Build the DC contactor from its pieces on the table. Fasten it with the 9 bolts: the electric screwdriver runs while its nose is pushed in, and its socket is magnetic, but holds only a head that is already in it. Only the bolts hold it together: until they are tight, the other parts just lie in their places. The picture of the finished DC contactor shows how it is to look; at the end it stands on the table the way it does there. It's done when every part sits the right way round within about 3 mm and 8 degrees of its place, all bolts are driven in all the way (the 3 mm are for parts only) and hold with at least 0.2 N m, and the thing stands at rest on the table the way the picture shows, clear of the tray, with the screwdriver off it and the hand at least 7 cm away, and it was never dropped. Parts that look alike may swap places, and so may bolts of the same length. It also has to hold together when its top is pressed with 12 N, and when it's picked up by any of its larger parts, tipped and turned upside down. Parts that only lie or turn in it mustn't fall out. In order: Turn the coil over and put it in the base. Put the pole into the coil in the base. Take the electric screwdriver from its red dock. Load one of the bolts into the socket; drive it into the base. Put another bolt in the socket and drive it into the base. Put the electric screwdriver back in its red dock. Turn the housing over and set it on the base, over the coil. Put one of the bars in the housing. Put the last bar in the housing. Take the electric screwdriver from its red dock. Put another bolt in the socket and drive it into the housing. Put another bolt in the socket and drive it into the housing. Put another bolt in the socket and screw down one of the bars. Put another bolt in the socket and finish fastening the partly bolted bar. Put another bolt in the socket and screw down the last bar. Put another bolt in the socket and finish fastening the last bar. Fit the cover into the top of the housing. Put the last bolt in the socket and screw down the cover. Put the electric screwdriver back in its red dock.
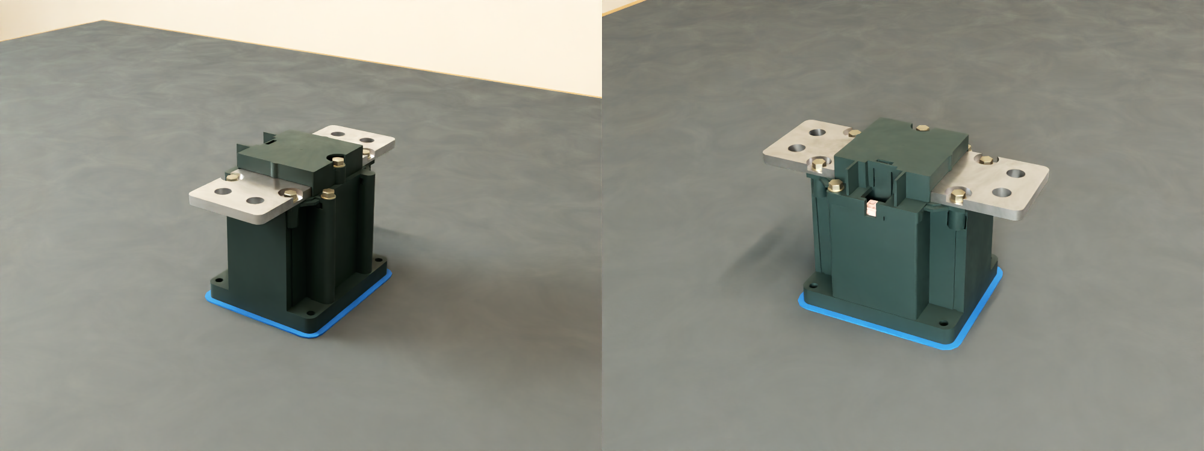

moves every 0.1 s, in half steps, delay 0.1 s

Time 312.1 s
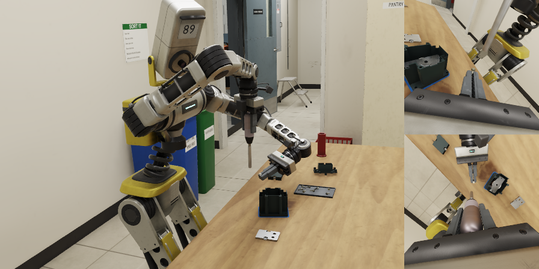C514 R537593628500600507557506418035e507523560 L546641633415533459453488588003e554598711

R487520512 L445500490477504513500
R494516505 L464502493490502507500
R500510500500500500500 L480502496
L493502498500500500500
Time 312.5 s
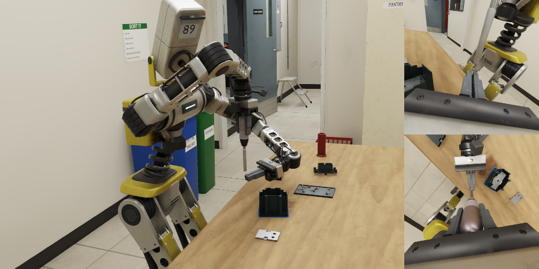C514 R534596631499600500557501418035e508522566 L534640631411516458457500590003e550603712

hold
L501500501
hold
hold
hold
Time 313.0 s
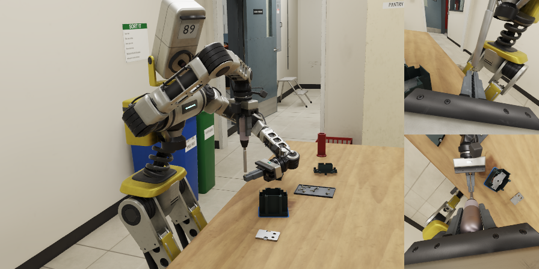C514 R534597631499600500557500418035e508522567 L533640631411516458457500590003e550603712

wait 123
R499502501
R499506501
R499510501
R500508500
R499508499
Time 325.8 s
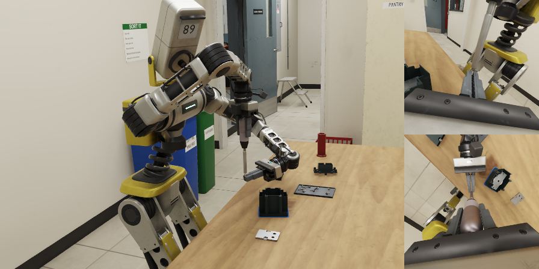C514 R534598631500600500557500418035e509523567 L533640631411516458457500590003e550603712

R499506499
R499508499
R500512500 L500496500499500501500
R500514500
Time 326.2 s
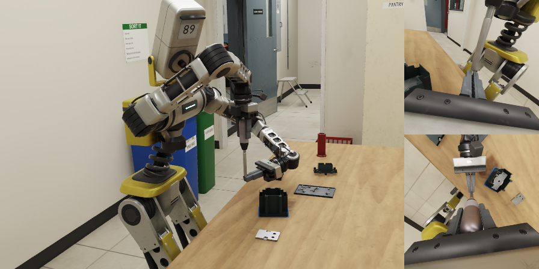C514 R534600631500600500557501418035e509523567 L533641631411516458457500590003e550603712

R500514500
hold
R499508499
hold
